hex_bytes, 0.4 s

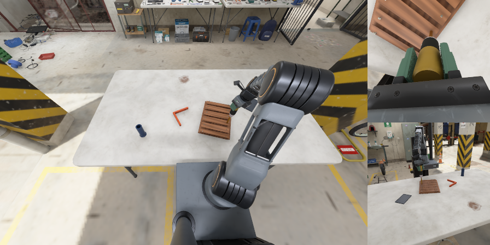R 317 567 495, -12 97 21, 87 0 50, 38. Base. Camera 773, 0 83 55, 100 0 0

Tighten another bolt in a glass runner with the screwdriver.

81D86D7CC87B7FE819B45800800800
